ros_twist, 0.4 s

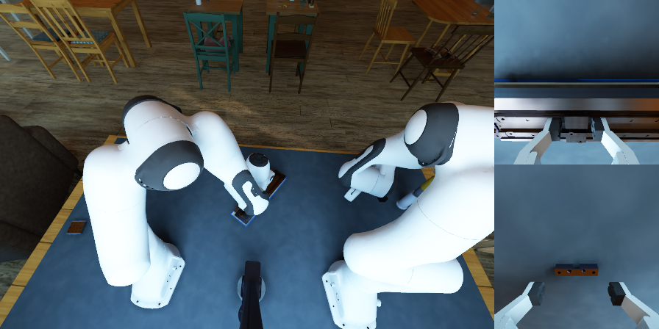R 431 -452 45, 0 0 -100, -71 70 0, 76. L 361 9 35, 0 1 -100, 83 -56 -1, 35. Camera -87 7 904, 58 5 -81, 9 -100 0

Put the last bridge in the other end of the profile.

right_twist: {linear: {x: 0.000, y: -0.001, z: -0.010}, angular: {x: 0.02, y: 0.00, z: 0.00}}
right_gripper: {position: 0.076}
left_twist: {linear: {x: 0.000, y: 0.000, z: 0.000}, angular: {x: 0.00, y: 0.00, z: 0.00}}
left_gripper: {position: 0.035}
